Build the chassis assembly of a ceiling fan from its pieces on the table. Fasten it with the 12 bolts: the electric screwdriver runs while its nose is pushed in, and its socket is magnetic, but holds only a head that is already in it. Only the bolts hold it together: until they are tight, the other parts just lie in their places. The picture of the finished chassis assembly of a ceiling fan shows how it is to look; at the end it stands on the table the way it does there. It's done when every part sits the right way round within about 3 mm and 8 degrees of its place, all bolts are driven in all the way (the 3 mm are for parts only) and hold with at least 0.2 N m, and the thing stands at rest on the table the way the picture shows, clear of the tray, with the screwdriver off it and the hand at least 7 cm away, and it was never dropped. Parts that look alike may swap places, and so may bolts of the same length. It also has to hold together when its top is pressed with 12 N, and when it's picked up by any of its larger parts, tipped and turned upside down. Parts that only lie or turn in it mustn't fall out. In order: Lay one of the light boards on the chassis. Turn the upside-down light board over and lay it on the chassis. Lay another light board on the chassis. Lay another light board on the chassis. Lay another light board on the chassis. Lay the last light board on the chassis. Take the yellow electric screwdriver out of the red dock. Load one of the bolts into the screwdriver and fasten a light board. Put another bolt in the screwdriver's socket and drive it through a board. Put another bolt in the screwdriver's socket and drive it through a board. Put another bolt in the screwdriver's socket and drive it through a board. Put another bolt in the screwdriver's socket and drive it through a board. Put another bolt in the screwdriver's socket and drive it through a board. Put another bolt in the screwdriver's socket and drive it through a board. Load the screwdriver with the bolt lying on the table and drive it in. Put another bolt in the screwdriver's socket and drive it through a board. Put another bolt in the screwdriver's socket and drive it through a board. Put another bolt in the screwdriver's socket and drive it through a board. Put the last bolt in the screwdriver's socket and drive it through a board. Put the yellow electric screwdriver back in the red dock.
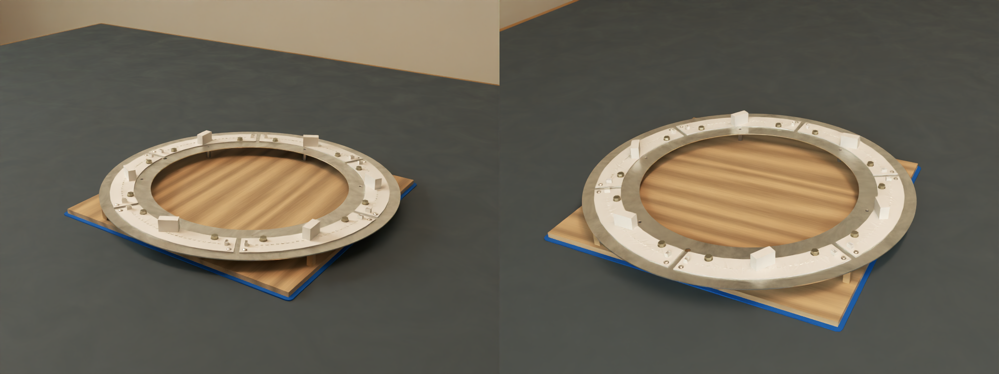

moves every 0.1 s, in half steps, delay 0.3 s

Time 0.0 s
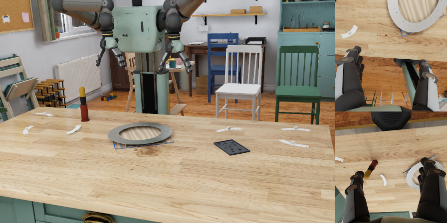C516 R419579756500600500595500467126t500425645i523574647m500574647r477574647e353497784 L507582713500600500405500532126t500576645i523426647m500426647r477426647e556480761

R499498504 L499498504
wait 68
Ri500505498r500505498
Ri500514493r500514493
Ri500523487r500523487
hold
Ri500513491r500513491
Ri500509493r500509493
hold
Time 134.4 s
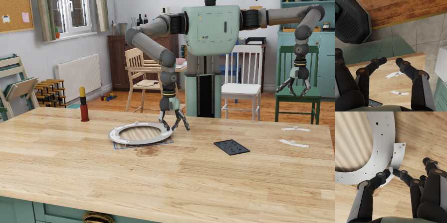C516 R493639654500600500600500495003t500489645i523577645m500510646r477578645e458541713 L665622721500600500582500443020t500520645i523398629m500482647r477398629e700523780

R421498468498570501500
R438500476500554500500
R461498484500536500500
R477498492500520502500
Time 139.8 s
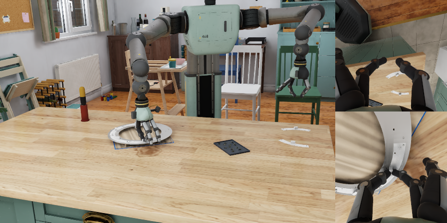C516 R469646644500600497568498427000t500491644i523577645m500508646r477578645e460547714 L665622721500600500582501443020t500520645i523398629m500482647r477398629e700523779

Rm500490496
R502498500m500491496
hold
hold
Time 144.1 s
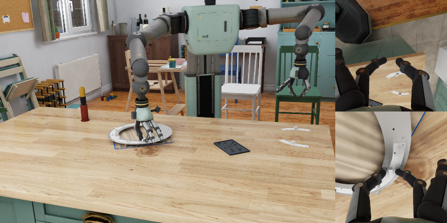C516 R469645644500600498568498427020t500479645i523601630m500517646r477601630e460546713 L665622721500600500582501443020t500520645i523398629m500482647r477398629e700523779

R525474475
R533480467
R530486470r500502498
R522490479
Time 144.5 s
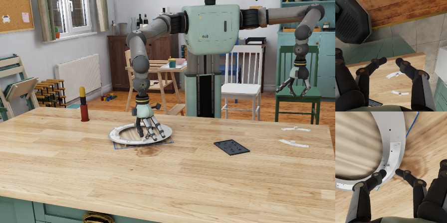C516 R471641640501600497568498427020t500480645i523602629m500518646r477601630e463544711 L664622722500600500582500443020t500520645i523398629m500482647r477398629e700523779

R510494492
hold
hold
hold
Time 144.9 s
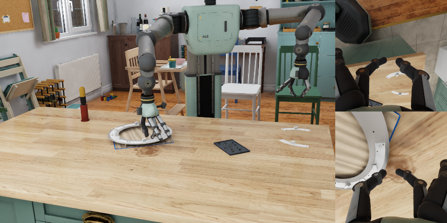C516 R476639635500600498568498427020t500480645i523602629m500518646r477601631e473544707 L665622721500600500582501443020t500520645i523398629m500482647r477398629e700523779

hold
hold
hold
hold
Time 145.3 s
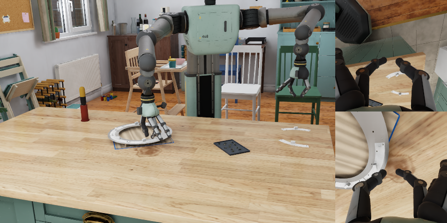C516 R476639635500600498568498427020t500480645i523602629m500518646r477601631e473544707 L665622721500600500582501443020t500520645i523398629m500482647r477398629e700523779

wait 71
L497502495500504500500
L493506486500508500500
L487512468500516500500
L480520450498524500500t500499500
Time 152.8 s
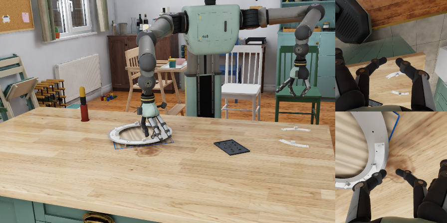C516 R476639635500600498568498427020t500480645i523602629m500518646r477601631e473544707 L664622721500600500581501442020t500520645i523398629m500482647r477398629e700523779

L472528431498532500500
L467534419500540500500m500501500
L466534413500542500500e441508409
L466536413498542500500
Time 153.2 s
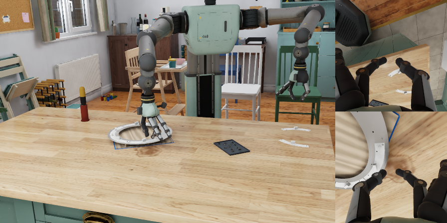C516 R476639635500600498568498427020t500480645i523602629m500518646r477601631e473544707 L660628708500600500567501426019t500519645i523398629m500482647r477398629e695524767

R501498504 L469534418498540500500
L473530429498536500500t500499500
L478522447498528500500
L486516466498518500500
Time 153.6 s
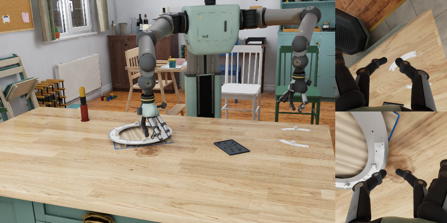C516 R476639635500600498568498427020t500480645i523602629m500518646r477601631e473544707 L653636689500600501542501409018t500519645i523398629m500483647r477398629e682527749

L494508484498510500500
hold
L501498502
hold
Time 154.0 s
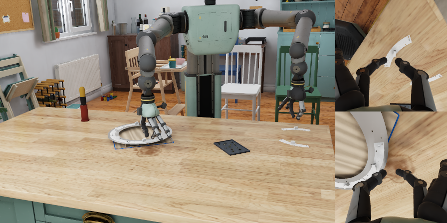C516 R476639635500600498568498427020t500480645i523602629m500518646r477601631e473544707 L650639683500600501531501405017t500518645i523398629m500483647r477398629e674529742

hold
hold
hold
hold
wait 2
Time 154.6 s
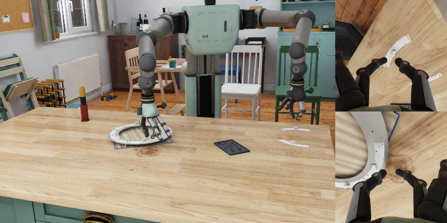C516 R476639635500600498568498427020t500480645i523602629m500518646r477601631e473544707 L650639683500600500531500405017t500518645i523398629m500483647r477398629e674529742

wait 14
L500502500
L500508498
L501518496
L502528492500502500500
L500532492
L501530494
L500524498
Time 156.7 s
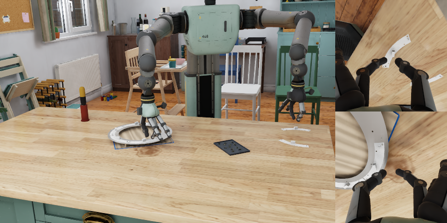C516 R476639635500600498568498427020t500480645i523602629m500518646r477601631e473544707 L650642682500600500530500405017t500518645i523398629m500483647r477398629e672532741

L500518500
L501512502
L501508504
L501504502
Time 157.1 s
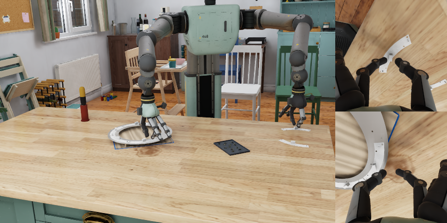C516 R476639635500600498568498427020t500480645i523602629m500518646r477601631e473544707 L650649680500600500530500404017t500518645i523398629m500483647r477398629e670535739

hold
L500500502
Lt500498500m500502500
Lt500495500m500505500
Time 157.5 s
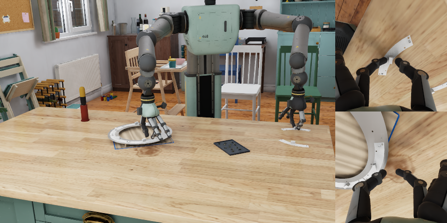C516 R476639635500600498568498427020t500480645i523602629m500518646r477601631e473544707 L650650680500600500530500405017t500518645i523398629m500483647r477398629e670536739

Lt500495500m500505500
Lt500495500m500505500
Lt500495500m500505500
Lt500495500m500505500
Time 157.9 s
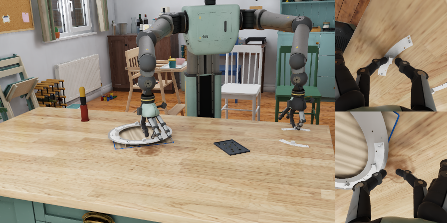C516 R476639635500600498568498427020t500480645i523602629m500518646r477601631e473544707 L650650680500600500530500405012t500516645i523398629m500486647r477398629e670536739

Lt500499499m500502499
Lt500497498i500501501m500506497r500501501
Lt500494497i500505504m500511495r500506505
Lt500492496i500506505m500513494
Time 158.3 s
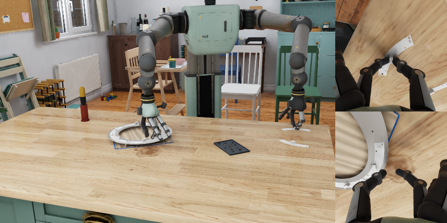C516 R476639635500600498568498427020t500480645i523602629m500518646r477601631e473544707 L650650680500600500530500405005t500512645i523398629m500489647r477398629e670536739

Li500506505r500506505
Lt500492497i500506505r500506505
Li500507505r500507505
L501494502i500507504r500507505
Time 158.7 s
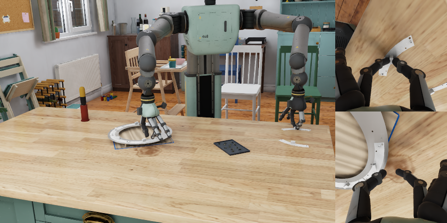C516 R476639635500600498568498427020t500480645i523602629m500518646r477601631e473544707 L650650680500600500530500405003t500511644i523404634m500491646r477404634e670536739

L501490502i500507504r500507504
L500482502i500507504r500507504
L499472504i500507504r500507504
L501460504i500507504r500507504
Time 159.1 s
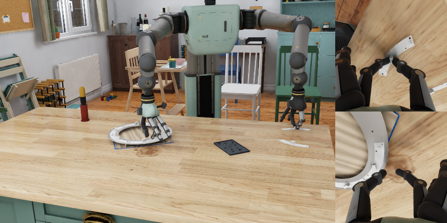C516 R476639635500600498568498427020t500480645i523602629m500518646r477601631e473544707 L650650680500600500530500404003t500511644i523411639m500491646r477411639e670536739

L501456502i500506503r500506503e502472500
L500464502i500505503
L500476502
L501488502r500502501
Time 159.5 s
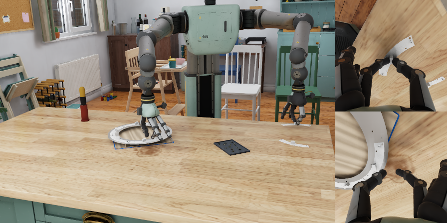C516 R476639635500600498568498427020t500480645i523602629m500518646r477601631e473544707 L650642680500600500530500405003t500511645i523419643m500491646r477419644e672531740

L501496502
hold
hold
hold
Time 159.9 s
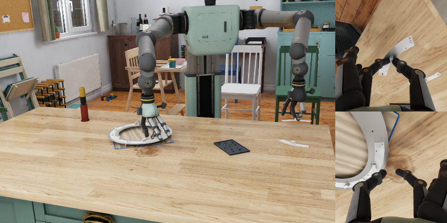C516 R476639635500600498568498427020t500480645i523602629m500518646r477601631e473544707 L650639680500600500530500405003t500511645i523422645m500491646r477422645e672529741

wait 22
R506498510500498500500 L492498498500506500500
R514498518500496500500 L481498493500516500500
R527498532500490500500e475492510 L459498483500530500500
R540496545502484500500 L437498474500546498500
R553496559502478500500 L418498465503560497500
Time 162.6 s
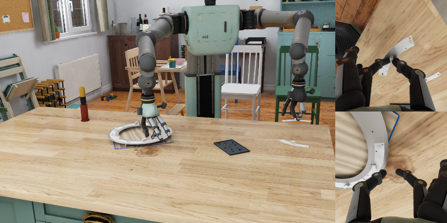C516 R478639636500600498569498428020t500480645i523602629m500518646r477601631e470544708 L648639679500600500524500403003t500511645i523422645m500491646r477422645e671529739

R563500568502474500500 L407500458503568497500
R567498570500474500500 L410496457503566497500e400516456
R568498573502472500500e483502510 L421496461502560499500
R565498568502474500500 L439496472502548499500e418518475
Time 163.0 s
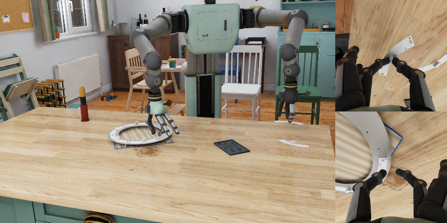C516 R487639646500600499578499437020t500480645i523602629m500518646r477601631e461543712 L635640673502600502489502401003t500511645i523422645m500491646r477422645e654528730

R560494556502478499500e505484495 L459494481500530500500
R542502546502484499500 L483504496502514500500
R530496528502490500500 L496498499500506500500
R515494514502494500500 L500494500
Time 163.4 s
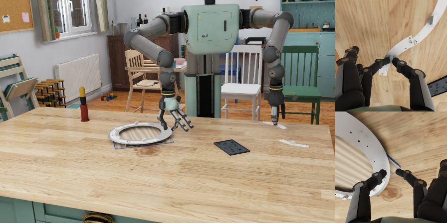C516 R502639661500600499589500455020t500480645i523602629m500518646r477601631e458542714 L618639664504600503449505414003t500511645i523422645m500491646r477422645e638531725

R506498508
hold
hold
hold
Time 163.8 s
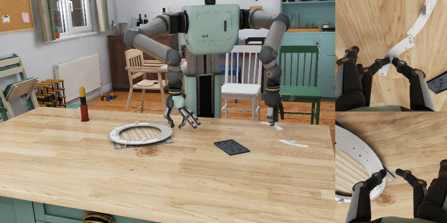C516 R506639665500600500592500460020t500480645i523602629m500518646r477601631e458542714 L617639664504600503447505415003t500511645i523422645m500491646r477422645e637531724

hold
B500500498
B500500490
B500500478
B500500467
B500500457
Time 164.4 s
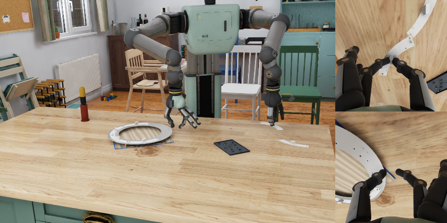C516 R505639665500600500592500460020t500480645i523602629m500518646r477601631e457542715 L617639664504600503447505415003t500511645i523422645m500491646r477422645e636531724

B500500447
B500501439
B500501432
B501500427
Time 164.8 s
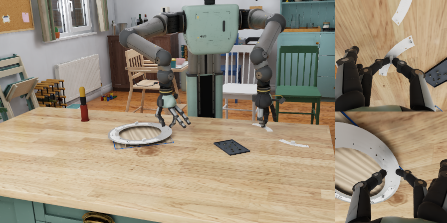C516 R486639674500600500585500448020t500480645i523602629m500518646r477601631e445542729 L596639657505600502436505423003t500511645i523422645m500491646r477422645e624531714

B501500423
B500500422
B500501421
B500501424
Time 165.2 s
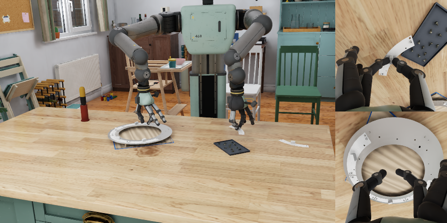C516 R457639692500600500572500431020t500480645i523602629m500518646r477601631e429542755 L561639652505600501421505439003t500511644i523422645m500491646r477422645e601531702

B500500427
B500500433
B500500438
B500500447
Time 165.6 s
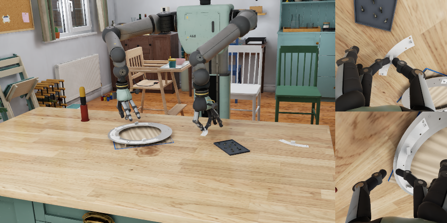C516 R432639719500600500555500416020t500480645i523602629m500518646r477601631e419542786 L524639656505600500409505458003t500511644i523422645m500491646r477422645e574531695

B501500457
B500501466
B500500477
B500500489
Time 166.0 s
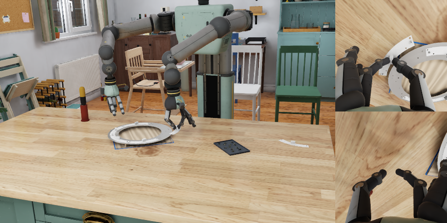C516 R417639741500600500540500408020t500480645i523602629m500518646r477601631e416542809 L498639664505600499404505474003t500511644i523422645m500491646r477422645e554531694

hold
R502498500
hold
hold
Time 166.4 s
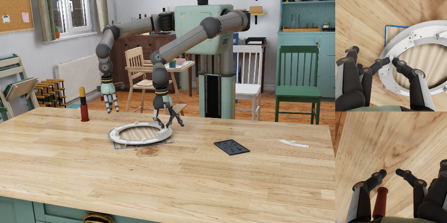C516 R414639747500600500536500407020t500480645i523602629m500518646r477601631e416542815 L492639666505600499403505478003t500511644i523422645m500491646r477422645e549531694

hold
hold
hold
hold
hold
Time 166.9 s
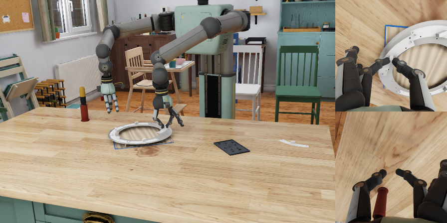C516 R414639747500600500536500407020t500480645i523602629m500518646r477601631e416542815 L492639666505600499403505478003t500511644i523422645m500491646r477422645e549531694

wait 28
L504500501
L504506499
L504512499
L503518497
L503520497502500500500
L504518499e487532511
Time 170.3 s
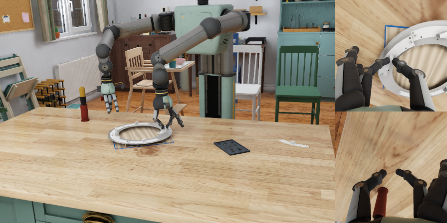C516 R414639747500600500536500407020t500480645i523602629m500518646r477601631e416542815 L492641666505600499403505478003t500511644i523422645m500491646r477422645e549532695

L504512501
L506506501
L503504503
L503500503
